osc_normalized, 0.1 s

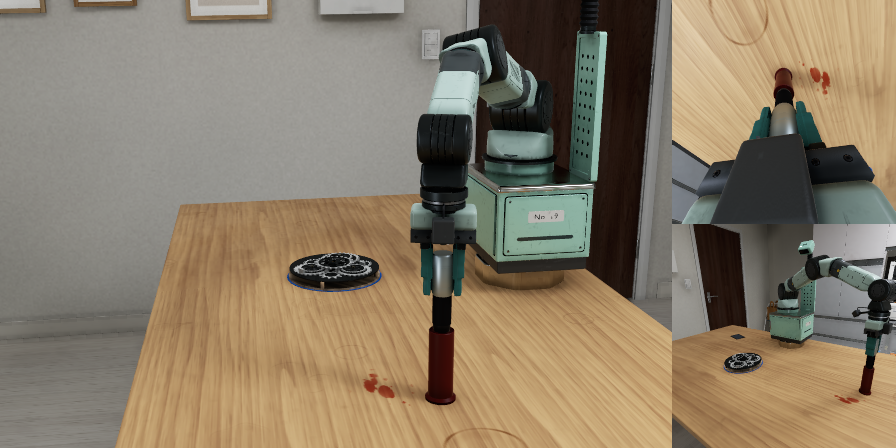R 320 542 187, 0 0 -100, 97 -26 0, 34. Camera 613 1656 594, -11 -96 -26, -99 12 -2

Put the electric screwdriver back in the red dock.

[0.001, -0.001, -0.002, 0.000, 0.000, 0.000, 1.00]
